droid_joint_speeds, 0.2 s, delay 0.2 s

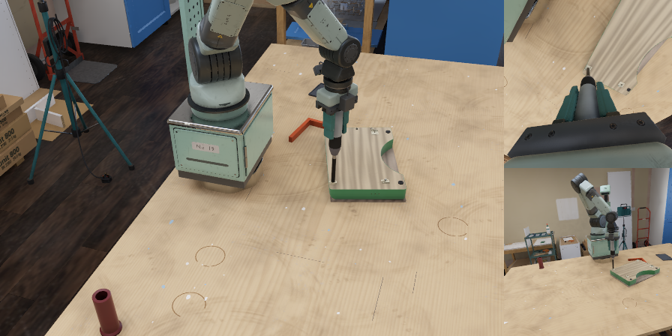R joints 53 35 66 138 -55 40 90, 310 -19 971, -1 1 -100, 57 82 0, 32. Camera 557 -1236 1749, -30 76 -58, 94 34 -5

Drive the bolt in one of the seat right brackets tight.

[-0.03, 0.02, -0.04, 0.00, -0.03, -0.02, 0.02, 0.76]
